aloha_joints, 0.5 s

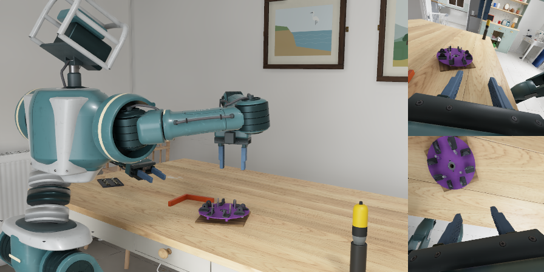R joints 99 49 -93 102 -83 93 29, 460 -224 222, 0 0 -100, 41 -91 0, 60. L joints 46 55 -65 90 146 -56 85, 448 136 125, 0 -97 -26, -100 0 1, 54. Torso joints 365. Base. Camera -727 -1207 543, 72 68 -14, 68 -73 0
[0.798, 0.967, -1.139, 1.569, 2.556, -0.986, 1.476, 0.49, 1.734, 0.862, -1.628, 1.787, -1.452, 1.616, 0.505, 0.55, 0.365, 0.000, 0.000, 0.000]

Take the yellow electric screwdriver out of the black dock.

[0.798, 0.968, -1.139, 1.569, 2.555, -0.986, 1.477, 0.49, 1.771, 1.143, -1.587, 1.787, -1.453, 1.722, 0.232, 0.55, 0.365, 0.000, 0.000, 0.000]
